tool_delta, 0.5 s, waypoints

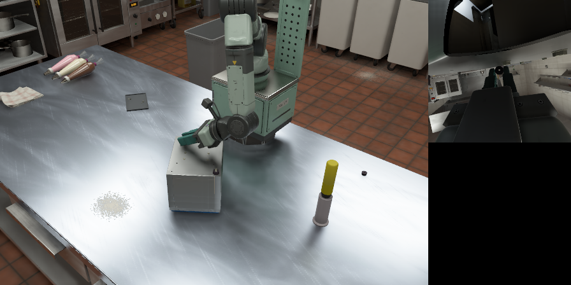R -93 721 1070, -79 49 37, -43 0 -91, 18. Camera 892, 0 57 82, 100 0 0

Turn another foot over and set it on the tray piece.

R500500499500500500515
